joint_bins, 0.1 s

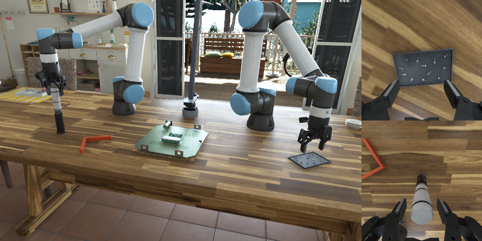R joints -43 -10 118 108 90 -43, 441 -593 980, 0 -1 -100, 0 -100 1, 62. L joints -50 1 135 136 90 -18, 408 624 825, 0 0 -100, -53 85 -1, 85. Camera 1522 347 1338, -90 -24 -37, -26 96 1

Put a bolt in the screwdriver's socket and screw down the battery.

128 128 128 128 128 128 185 128 129 128 129 128 127 255
